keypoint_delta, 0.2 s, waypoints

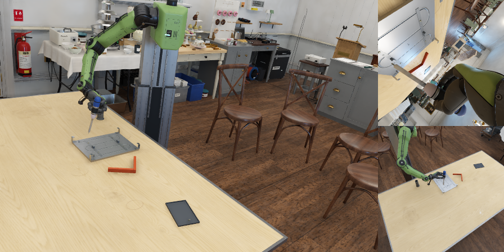R -388 695 1616, 2 4 -100, 97 22 3, 26, tips 16 28 124, 23 69 125, 6 69 125, -10 43 56. Base. Camera 1657, 6 40 91, 99 -15 0

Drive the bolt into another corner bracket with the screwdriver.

R499499502515504500487497499t500525491i498487496m499488496r500500500 B548501520
